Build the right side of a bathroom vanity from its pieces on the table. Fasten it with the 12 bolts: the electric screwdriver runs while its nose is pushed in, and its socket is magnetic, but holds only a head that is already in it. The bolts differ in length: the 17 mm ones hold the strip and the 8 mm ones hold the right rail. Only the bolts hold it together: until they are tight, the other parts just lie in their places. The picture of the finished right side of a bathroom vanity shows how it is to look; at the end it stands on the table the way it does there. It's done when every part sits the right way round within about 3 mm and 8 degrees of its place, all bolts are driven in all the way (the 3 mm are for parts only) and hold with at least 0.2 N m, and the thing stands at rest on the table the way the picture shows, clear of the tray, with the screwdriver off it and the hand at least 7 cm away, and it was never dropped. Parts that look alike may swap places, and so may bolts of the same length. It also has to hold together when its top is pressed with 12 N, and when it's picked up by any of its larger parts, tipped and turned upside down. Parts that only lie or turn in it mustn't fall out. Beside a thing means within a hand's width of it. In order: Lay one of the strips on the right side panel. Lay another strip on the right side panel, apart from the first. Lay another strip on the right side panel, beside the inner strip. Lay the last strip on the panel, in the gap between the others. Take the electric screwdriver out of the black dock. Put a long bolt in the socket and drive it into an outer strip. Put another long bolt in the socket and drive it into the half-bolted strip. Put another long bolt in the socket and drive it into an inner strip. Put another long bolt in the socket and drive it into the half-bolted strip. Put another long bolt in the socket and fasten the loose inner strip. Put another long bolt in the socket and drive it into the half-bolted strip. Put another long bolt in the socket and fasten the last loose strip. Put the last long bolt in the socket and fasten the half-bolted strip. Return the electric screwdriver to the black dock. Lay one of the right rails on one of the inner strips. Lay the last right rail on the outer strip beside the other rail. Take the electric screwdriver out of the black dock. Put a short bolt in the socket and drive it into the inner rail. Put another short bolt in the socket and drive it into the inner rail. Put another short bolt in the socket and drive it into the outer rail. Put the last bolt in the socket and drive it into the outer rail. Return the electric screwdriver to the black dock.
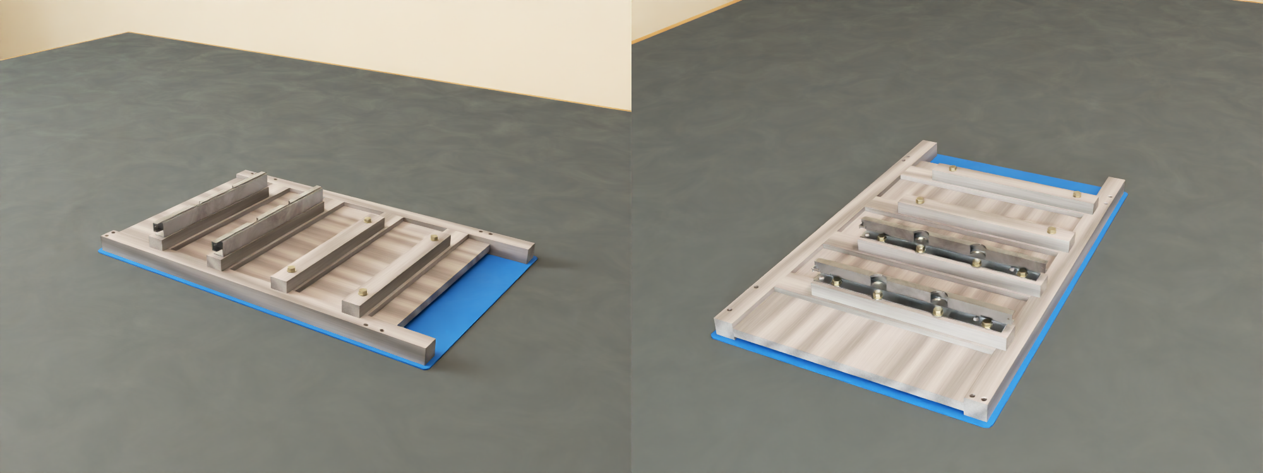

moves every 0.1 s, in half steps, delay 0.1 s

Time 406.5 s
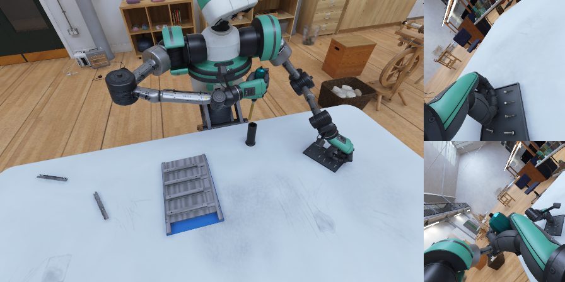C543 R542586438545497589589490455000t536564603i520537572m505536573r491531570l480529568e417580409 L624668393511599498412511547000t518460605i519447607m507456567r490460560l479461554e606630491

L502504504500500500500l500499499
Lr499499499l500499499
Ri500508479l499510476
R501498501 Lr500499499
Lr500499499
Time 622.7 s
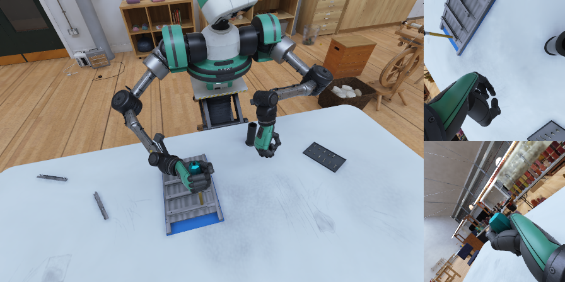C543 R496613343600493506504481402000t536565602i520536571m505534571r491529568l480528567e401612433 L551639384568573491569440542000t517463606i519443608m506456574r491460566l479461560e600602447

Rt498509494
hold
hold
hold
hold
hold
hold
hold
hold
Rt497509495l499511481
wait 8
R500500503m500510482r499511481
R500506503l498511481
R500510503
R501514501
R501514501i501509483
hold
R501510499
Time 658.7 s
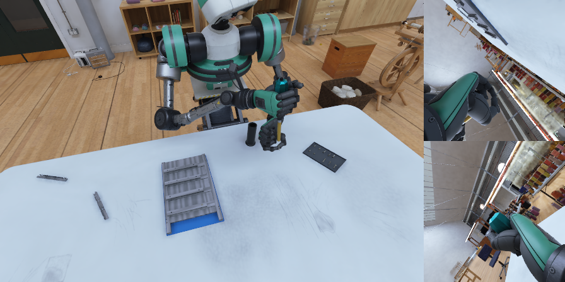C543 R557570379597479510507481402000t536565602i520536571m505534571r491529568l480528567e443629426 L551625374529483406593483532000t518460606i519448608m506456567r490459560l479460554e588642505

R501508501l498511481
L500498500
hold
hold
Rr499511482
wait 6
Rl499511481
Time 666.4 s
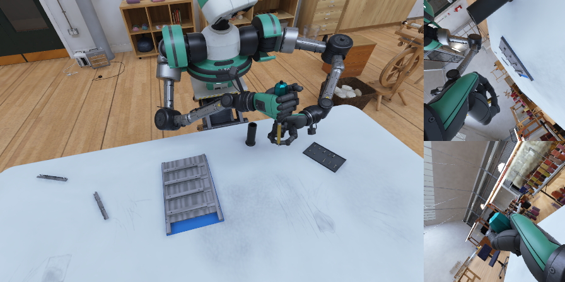C543 R558572379597479511507481402000t536565602i520536571m506534571r491529568l480528567e443630427 L548621376451515414585487450000t518460606i519448607m506455563r490457556l478458551e626583477

Ri501509483 L500500500508538497500
L499500499507538498500t500496498i501505497
Rt497509495 L497500497507536498500m500500501
L497500497508536497500t500495498
L498500496508534497500i501506497
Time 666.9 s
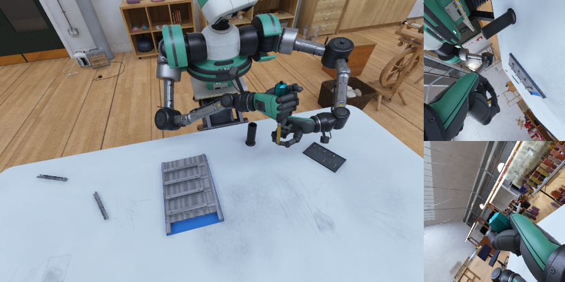C543 R558572379597480510507481402000t536565602i520536571m506534571r491529568l480528567e443631427 L548622376426521436564491424000t518460606i519448608m506455563r490457556l478458551e620582464

L499500499510522490500
L500500500511508483500t500495497i501506496m500500499
L500500503508500486500
Rl499511481 L500502503504498493500
Ri502509483r498511482 L501504501501500496500
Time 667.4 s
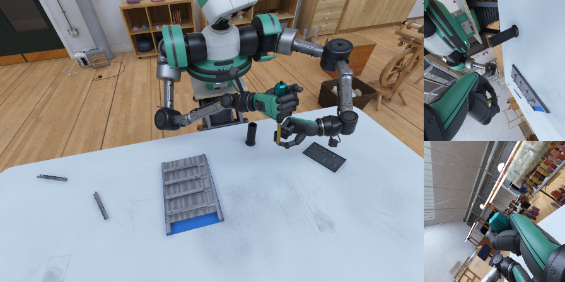C543 R558572379597480511507481402000t536565602i520536571m506534571r491529568l480528567e443631427 L548622377420533451550493414000t517460606i519448608m506455563r490457556l478458551e615580456

hold
hold
L499500501
hold
hold
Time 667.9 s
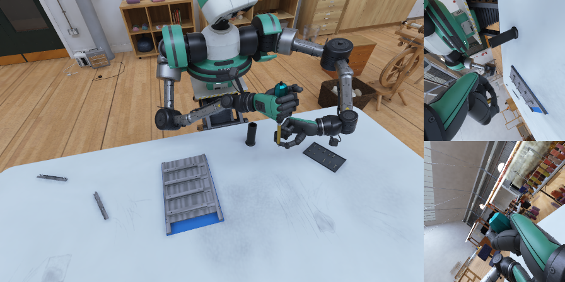C543 R558572379597479510507481402000t536565602i520536571m506534571r491529568l480528567e443631427 L548623377420535451550492414000t517460606i519448608m506455563r490457556l478458551e615580456

hold
Rl498511481
Lt502494497
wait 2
Rr499511482
hold
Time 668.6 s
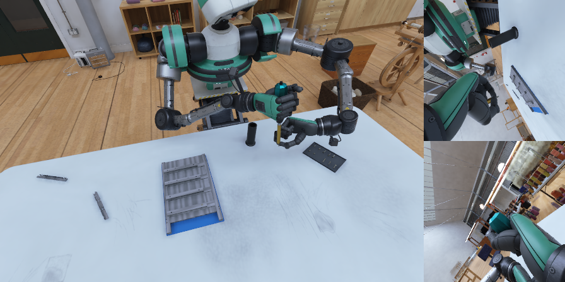C543 R558572379597479510507481402000t536565602i520536571m506534571r491529568l480528567e443631427 L548623377420535451550492414000t517460606i519448608m506455563r490457556l478458551e615580456

hold
Li501505497
Rl499511481
hold
hold
hold
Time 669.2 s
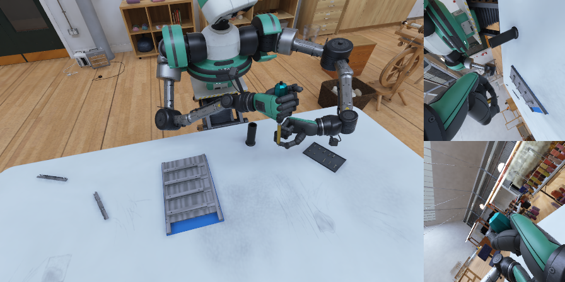C543 R558572379597479511507481402000t536565602i520536571m506534571r491529568l480528567e443631427 L548623377420535451550492414000t517460606i519448608m506455563r490457556l478458551e615580456

hold
hold
hold
hold
hold
hold
Rl498511481
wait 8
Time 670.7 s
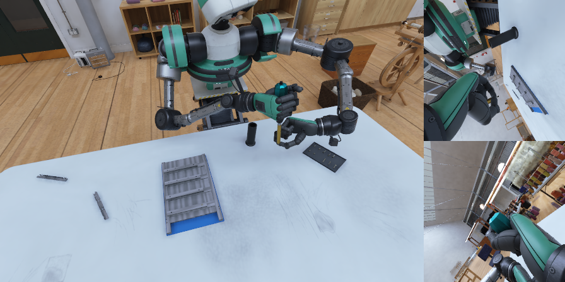C543 R558572379597479511507481402000t536565602i520536571m506534571r491529568l480528567e443631427 L548623377420535451550492414000t517460606i519448608m506455563r490457556l478458551e615580456

hold
hold
Rl499511481
hold
hold
hold
Lt502494497
hold
hold
hold
Rt498509494
Rm499510483
Rl498511481
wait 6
L499500501t501496498i501504498
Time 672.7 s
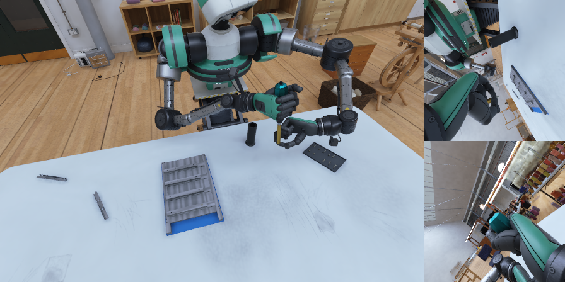C543 R558572379597479511507481402000t536565602i520536571m505534571r491529568l480528567e443631427 L548623377420535451550492414000t518460606i519448608m506455563r490457556l478458551e615580456

Lt500499499i500501499
Rm500510483 Lt500501500i500499500
Lt500502500i500498500
Lt500502500i500497500
Rl499511481 Lt500503500
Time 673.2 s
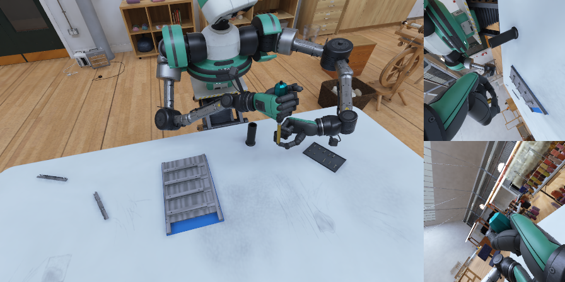C543 R558572379597479511507481402000t536565602i520536571m505534571r491529568l480528567e443631427 L548623377420535451550492414000t518461606i519447608m506455563r490457556l478458551e615580456

Lt500503500i499495500m500501505r500500503l500500502
Ri501509482 Lm500501506r500502506l501502505
Lm500500506r500501504l500501503
Lm500499504r500503504l501502505
Lt500503500i500497500m500499504r500502504l500501504
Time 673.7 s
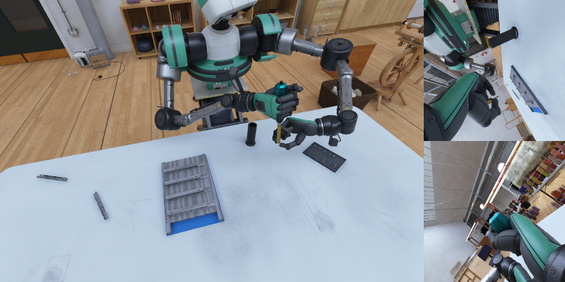C543 R558572379597479510507481402000t536565602i520536571m505534571r491529568l480528567e443631427 L548623377420535451550492414001t518464606i518441608m506456568r490458561l478460555e615580456

Lt500503500m500500502r500501505
Lm500500502r500500502l500500502
Lm500500502r500499501
L501500501
Rl498511481 L506500505m500500502r500500501
R499496501 L512502508
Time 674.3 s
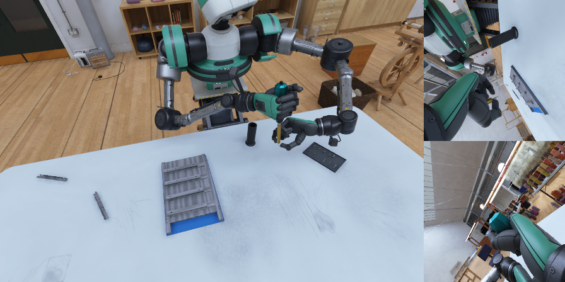C543 R558572379597479510507481402000t536565602i520536571m505534571r491529568l480528567e443631427 L548623377420535451550492414005t518467606i518438608m506456573r490460565l478461559e615580456

R497484500 L519504512m500501501e509494511
R491474497 L526506516
R476482491e473480485 L530506517
R457496482500500503500 L532506516501500499500t500499500i500501500
R437512468499502504500 L535510516504502490500
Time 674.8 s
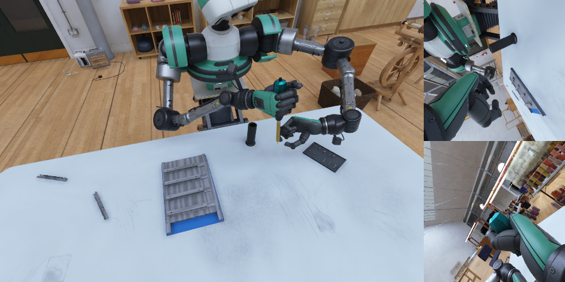C543 R555569378597479510507482402000t536565602i520536571m505534571r491529568l480528567e441629425 L554624380420535451550492414005t518467606i518438608m506457574r490460566l478461559e618579459

R422522460500502506500 L542514517508506483500t500499500
R418526459500500506500 L552516515510508477500t500498499i500503499m500500499r500500499l500500499
R419526461500500506500 L559522516515508473500t500495498i500505498m500500497r500500497l500500497
R419528461i502509483m500510483 L564524519516508468500t501492496i501507496l501500497
R419528461497502506500r498511483 L564524519517510467500t501494497i501505497m500500497r500500497
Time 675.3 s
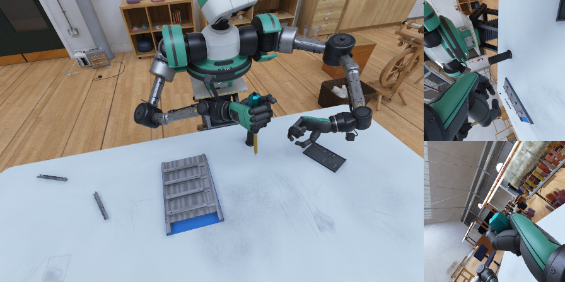C543 R536575369598483509506482402000t536565602i520536571m505534571r491529568l480528567e421622426 L566629384425550457545491411001t518465605i518441607m506457573r490460565l478461558e618577460

R418530462l499511481 L563524517516510465500t501494498i501505498m500500497r500500497l501499498
R417530463500500506500 L561524516516510465500t500499501i500501501m500500497r500500497l501499498
R418530462500500506500t497509495 L561526516516510468500t500497500i500503500m500500497r500500497l500500498
R418526462499502507500 L561526516516510468500t500499500i500502500m500500497r500500497l500500498
R419528461e455458516 L561528516517510467500t499504503i499497503m500500503r500500503l499501502e482488475
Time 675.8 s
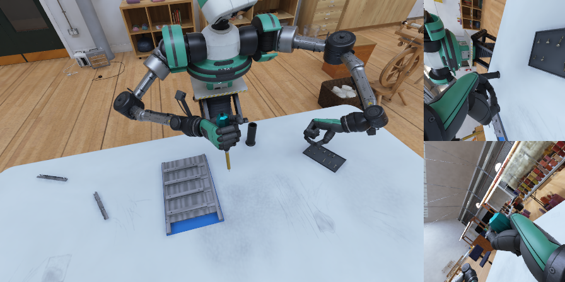C543 R515583359599486508505482402000t536565602i520536571m505534571r491529568l480528567e403611431 L583637389440575472534493406000t518459604i519446606m507457568r490460561l479460555e616574457

R416528461500500506500 L561528513516510465500i499496502l500501503
R416530461500500506500 L560528512516510465500t499504502
R416522461497502506500 L561530513514510467500m500500502r500500502l500500502
R418526462499502507500r499511482 L563530517516510468500m500500502r500500502l500500502
R416530461t497509494 L566530517516510468500m500500502
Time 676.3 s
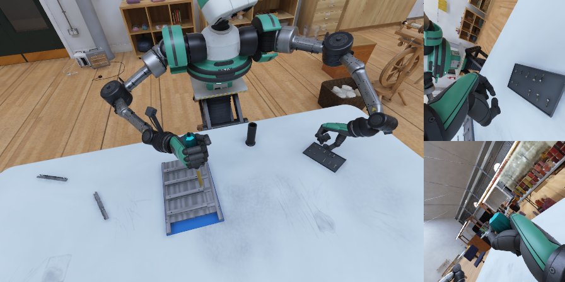C543 R493591348599490507505482402000t536565603i520536571m505534571r491529568l480528567e393601435 L601645393462592488525497403000t517463606i518443608m507457571r490460564l479461557e611573451

R419530458500500506500 L561530516516510465500m500500502r500500502l500500502
R425532460500500506500 L559532516514510467500m500500502
R437538468 L554536515514508470500
R452546478499502504500l498511481 L546538512512506476500
R477546490t498509494 L524540506505504486500
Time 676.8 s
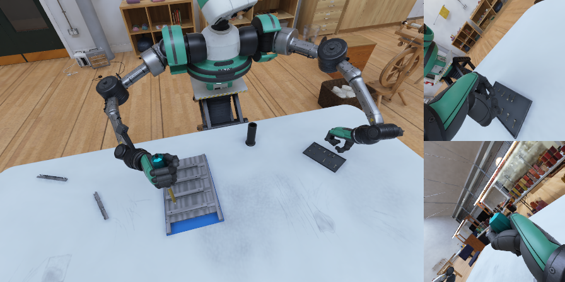C543 R473600338600493506505482402000t536565602i520536571m506534571r491529568l480528567e392598435 L618653398489599503517505402000t517463606i518442608m507457574r490460566l478461560e605577445

R494538497 L507538501
R501520501 L500524500
L500508500
R500496503
hold
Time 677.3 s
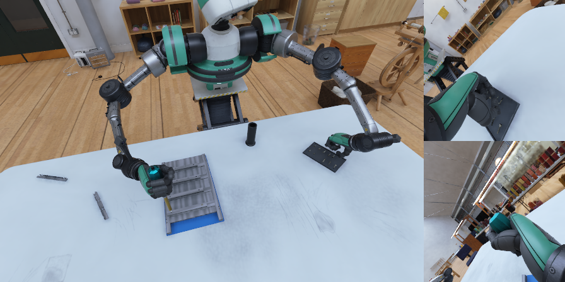C543 R470609336600494506504482402000t536565602i520536571m506534571r491529568l480528567e393601434 L621661399495600506516506401000t517463606i518442608m507457574r490460566l478461560e602583443

hold
hold
hold
hold
Rl499511481
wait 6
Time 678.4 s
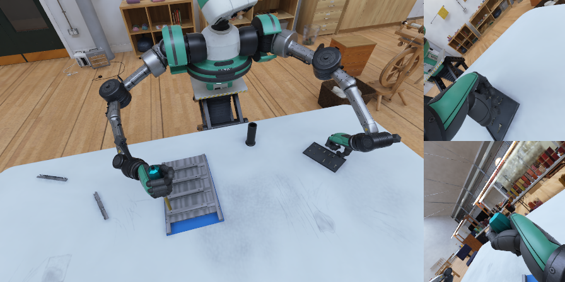C543 R470609337600494506504482402000t536565602i520536571m506534571r491529568l480528567e393601434 L621661399495600506516506401000t517463606i518442608m507457574r490460566l478461560e602583443

hold
hold
hold
hold
Rl498511481
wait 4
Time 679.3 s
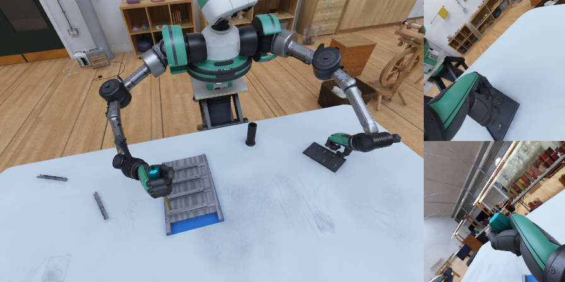C543 R470609337600494506504482402000t536565602i520536571m506534571r491529568l480528567e393601434 L621661399495600506516506401000t517463606i518442608m507457574r490460566l478461560e602583443

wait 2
R500500503i501509483
R499502501
R499504501
R500504503
R501504501
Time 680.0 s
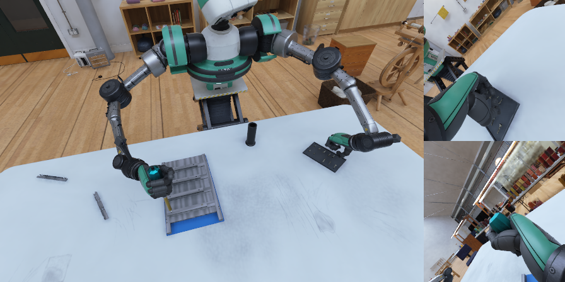C543 R470609337600494506504482402000t536565602i520536571m506534571r491529568l480528567e393601434 L621661399495600506516506401000t517463606i518442608m507457574r490460566l478461560e602583443

R501502501
R500504500t497509495
R499506501
R499508501l499511481
R500498500
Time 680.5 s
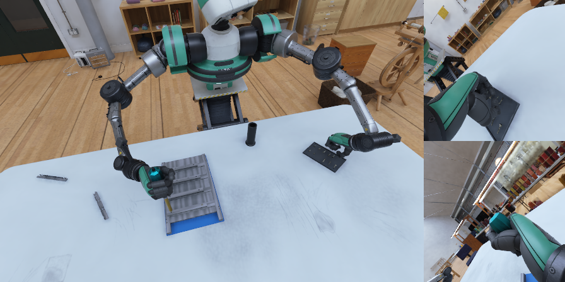C543 R470611337600494506504481402000t536565602i519536571m506534571r491529568l480528567e394601434 L621661399495600506516506401000t517463606i518442608m507457574r490460566l478461560e602583443

hold
hold
hold
R500494503
Rt498509494
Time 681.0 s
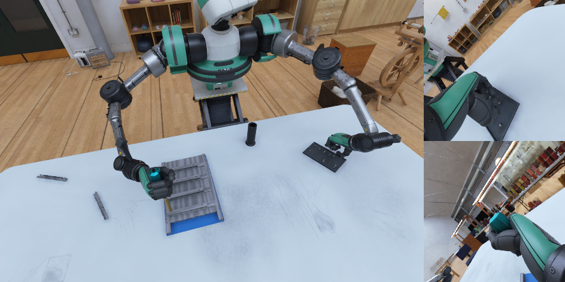C543 R470611336600494506504482402000t536565603i519536571m506534571r491529568l480528567e394601434 L621661399495600506516506401000t517463606i518442608m507457574r490460566l478461560e602583443

hold
hold
Ri502509482
hold
hold
hold
Rl498511481
hold
hold
Rt498509494
Rr498510481
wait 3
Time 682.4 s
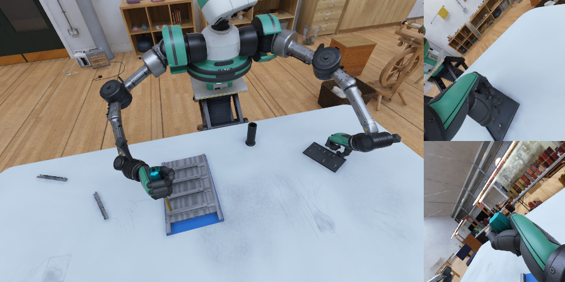C543 R470610337600494506504482402000t536565602i520536571m506534571r491529568l480528567e394601434 L621661399495600506516506401000t517463606i518442608m507457574r490460566l478461560e602583443

hold
hold
hold
Ri502509483r499511482
hold
Rt497509494l499511481
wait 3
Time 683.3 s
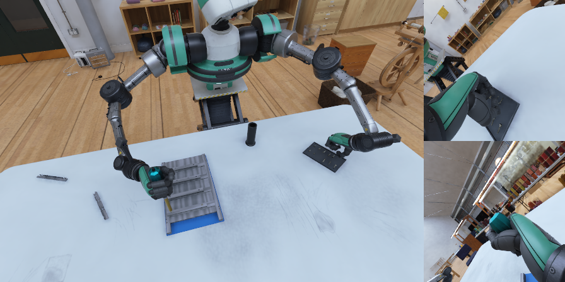C543 R470610337600494506504482402000t536565602i520536571m506534571r491529568l480528567e394601434 L621661399495600506516506401000t517463606i518442608m507457574r490460566l478461560e602583443

hold
hold
R499496501
R499494501
hold
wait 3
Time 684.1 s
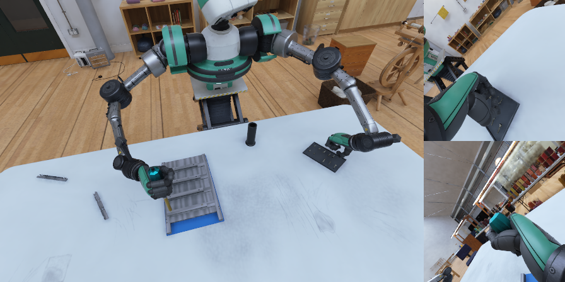C543 R470610337600494506504482402000t536565602i520536571m506534571r491529568l480528567e394601434 L621661399495600506516506401000t517463606i518442608m507457574r490460566l478461560e602583443

R500500500
Rm499510483
R500502500
R499506501
R499510501
R500508503l498511481
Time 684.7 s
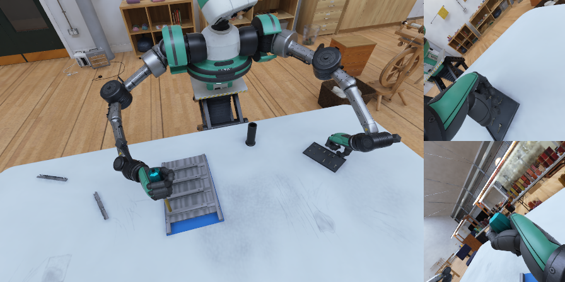C543 R469611336600494506504482402000t536565602i520536571m505534571r491529568l480528567e394602434 L621661399495600506516506401000t517463606i518442608m507457574r490460566l478461560e602583443

R501508501m500510483
R500508503
R499506501
R500498500i501509483
hold
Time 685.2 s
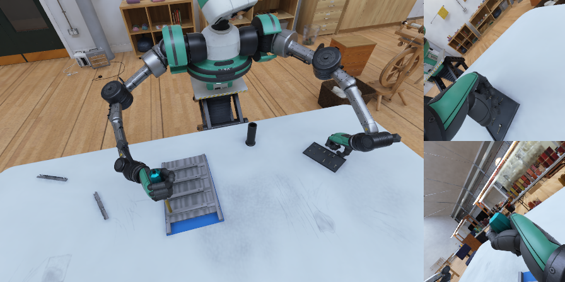C543 R469613337600494506505481402000t536565602i520536571m505534571r491529568l480528567e394603434 L621661399495600505516506401000t517463606i518442608m507457574r490460566l478461560e602583443

hold
hold
hold
hold
Rr498511483l499511481
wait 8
Ri502509483
Rr499511482
Rt498509495l498511481
